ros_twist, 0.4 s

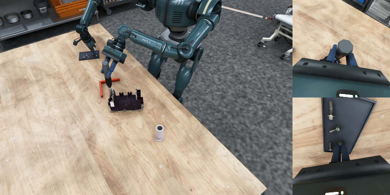R 362 -472 778, -20 7 -98, -31 -95 0, 5. L 649 -13 1023, 72 -1 -69, -1 -100 0, 29. Base. Camera 1113 580 1654, -53 -40 -75, -60 80 0

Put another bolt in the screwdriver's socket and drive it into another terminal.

right_twist: {linear: {x: 0.000, y: 0.000, z: 0.000}, angular: {x: 0.00, y: 0.00, z: 0.00}}
right_gripper: {position: 0.000}
left_twist: {linear: {x: 0.000, y: 0.000, z: 0.000}, angular: {x: 0.00, y: 0.00, z: 0.00}}
left_gripper: {position: 0.000}
cmd_vel: {linear: {x: 0.000, y: 0.000}, angular: {z: 0.000}}
